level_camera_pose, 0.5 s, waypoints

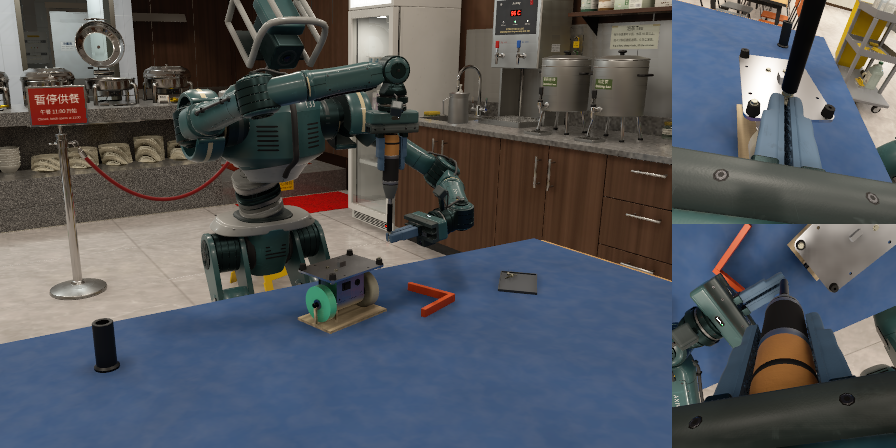R 123 247 1453, 0 100 0, -97 0 -25, 37. L 131 420 1459, -86 12 -49, -50 0 87, 3. Base. Camera 590, 0 26 97, 100 1 0
R531562613500600500403500475037 L533605615414512451450500587003 B500500500

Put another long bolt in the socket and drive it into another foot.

R531564613499600500403499474031 L533605615414512451450500587002
